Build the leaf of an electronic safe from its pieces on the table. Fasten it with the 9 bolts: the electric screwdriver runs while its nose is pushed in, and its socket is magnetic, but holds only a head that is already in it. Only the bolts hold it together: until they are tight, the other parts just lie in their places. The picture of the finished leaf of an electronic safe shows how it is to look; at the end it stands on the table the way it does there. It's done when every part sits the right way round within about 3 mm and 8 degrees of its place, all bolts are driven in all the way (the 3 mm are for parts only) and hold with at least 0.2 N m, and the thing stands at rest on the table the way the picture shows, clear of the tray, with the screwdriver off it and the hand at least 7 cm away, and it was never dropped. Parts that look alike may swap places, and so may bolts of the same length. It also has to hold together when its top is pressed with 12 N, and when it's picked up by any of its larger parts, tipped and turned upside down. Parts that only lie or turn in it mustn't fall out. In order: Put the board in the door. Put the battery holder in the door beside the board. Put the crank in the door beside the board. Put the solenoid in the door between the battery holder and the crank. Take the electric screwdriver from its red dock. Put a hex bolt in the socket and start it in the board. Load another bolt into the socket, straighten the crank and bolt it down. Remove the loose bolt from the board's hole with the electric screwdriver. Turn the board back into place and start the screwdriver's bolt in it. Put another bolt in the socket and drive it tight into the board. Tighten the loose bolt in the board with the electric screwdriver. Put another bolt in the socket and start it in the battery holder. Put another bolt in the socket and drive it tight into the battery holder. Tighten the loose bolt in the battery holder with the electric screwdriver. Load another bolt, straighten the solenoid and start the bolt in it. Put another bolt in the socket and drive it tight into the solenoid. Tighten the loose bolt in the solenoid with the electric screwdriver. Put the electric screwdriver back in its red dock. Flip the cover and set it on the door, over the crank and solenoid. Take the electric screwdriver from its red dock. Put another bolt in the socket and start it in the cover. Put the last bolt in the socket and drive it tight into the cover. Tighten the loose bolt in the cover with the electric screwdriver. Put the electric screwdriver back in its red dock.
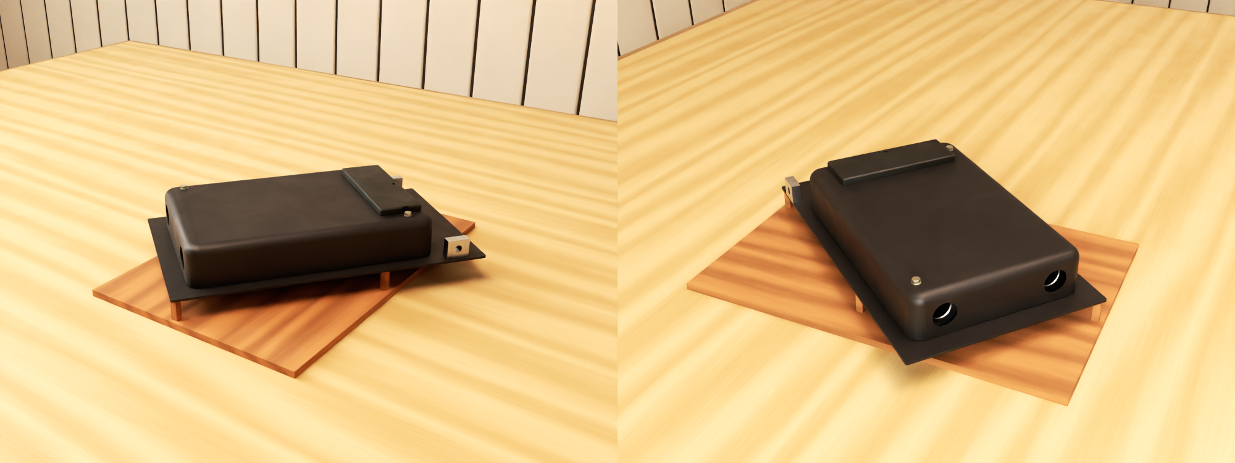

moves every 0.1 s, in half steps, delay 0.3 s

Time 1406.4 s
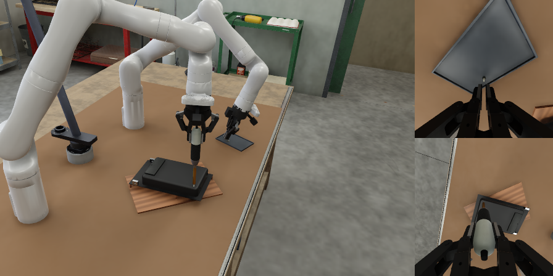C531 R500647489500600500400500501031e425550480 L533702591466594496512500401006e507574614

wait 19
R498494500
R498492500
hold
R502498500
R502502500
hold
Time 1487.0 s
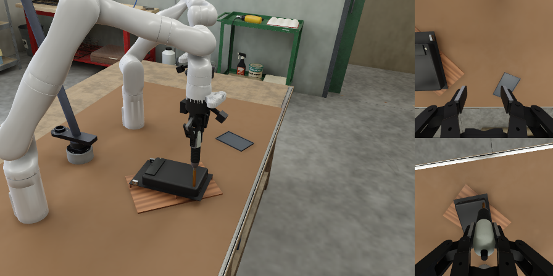C531 R500648488500600500456500410031e426549473 L500651574501600500532500595061e482556649

R475468412502500500500
R470474405
R468474403
R468472403
R468472403
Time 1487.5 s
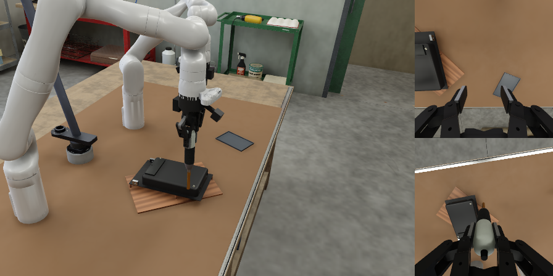C531 R495640471500600500456500410031e419545466 L500651574501600500532500595061e482556649

R468474403
R469476401
R467482401
R468486403
R469492401
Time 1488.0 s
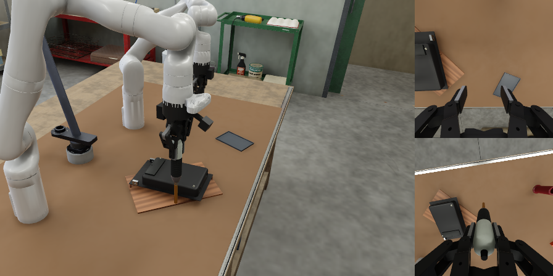C531 R487633446500600500456500410031e411541458 L500651574501600500532500595061e482556649

R469498399
R469500399
R469498399498500500500
R467498399
R467498401
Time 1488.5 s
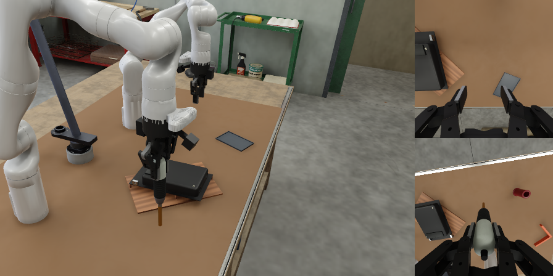C531 R479631420500600500456500410031e407541450 L500651574501600500532500595061e481556650

R467500401
R469498401
R472502408
R475506414
R479518433
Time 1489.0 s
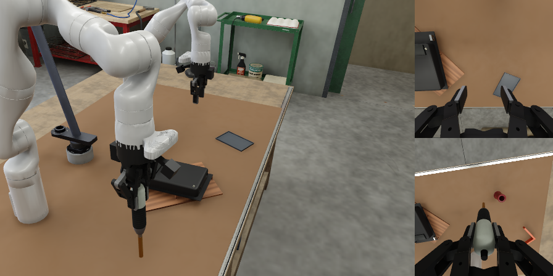C531 R471632393500600500456499410031e408542441 L500651574501600500532500595061e481556649

R484528453
R493542479
R497554492
R500562498
R502564500
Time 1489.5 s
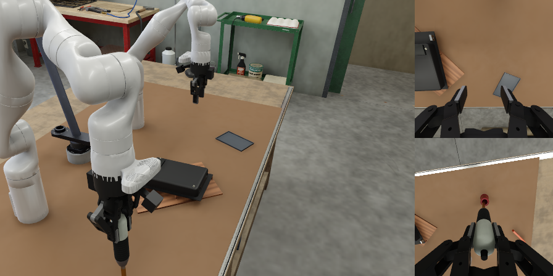C531 R466636376500600500456500410031e410546432 L500651574501600500532500595061e481556649

R502562500
R502554502
R500540502
R500526500
R500514500
